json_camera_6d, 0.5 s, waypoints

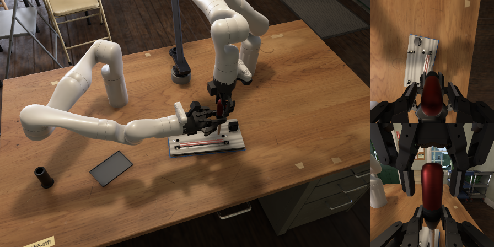R 120 -24 1170, 95 -18 27, 31 73 -61, 32. L 130 -62 1128, 2 63 78, 32 73 -60, 60. Camera 1109, 0 -63 -77
{"right": {"position": [0.120, -0.024, 1.170], "rotation": [0.083, -0.656, -0.750, 0.313, 0.732, -0.605], "gripper": 0.032}, "left": {"position": [0.130, -0.062, 1.128], "rotation": [0.948, -0.260, 0.181, 0.316, 0.734, -0.601], "gripper": 0.060}}

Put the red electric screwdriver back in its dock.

{"right": {"position": [0.112, -0.022, 1.167], "rotation": [0.084, -0.654, -0.751, 0.296, 0.736, -0.608], "gripper": 0.000}, "left": {"position": [0.144, -0.112, 1.076], "rotation": [0.952, -0.252, 0.175, 0.306, 0.736, -0.604], "gripper": 0.060}}
